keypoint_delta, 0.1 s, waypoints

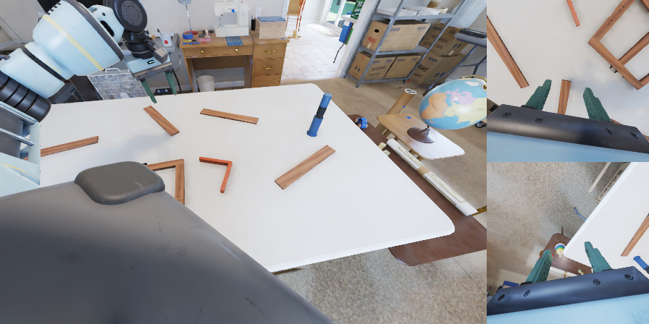R 418 208 -20, 12 98 17, -82 0 57, 62. L -268 273 526, 4 100 4, -77 6 -64, 62. Base. Head 35 50. Camera 1258, 0 77 64, 100 0 0

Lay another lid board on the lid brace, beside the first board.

R499501501501499500501499500 L435507576499501500499501501 B500500500 E499500
